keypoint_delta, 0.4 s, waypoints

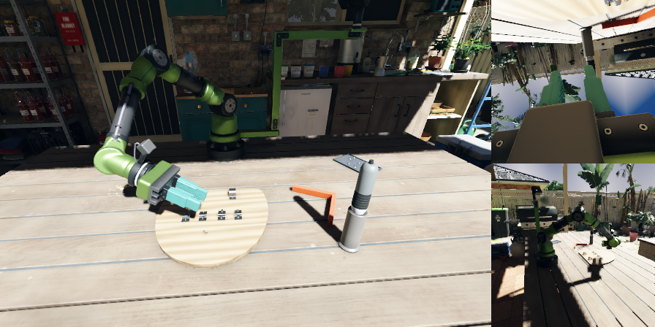R -113 308 413, 90 38 -20, 22 0 98, 29. Camera 422, -1 47 88, 100 2 0

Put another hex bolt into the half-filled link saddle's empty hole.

R501550501500499505498500496
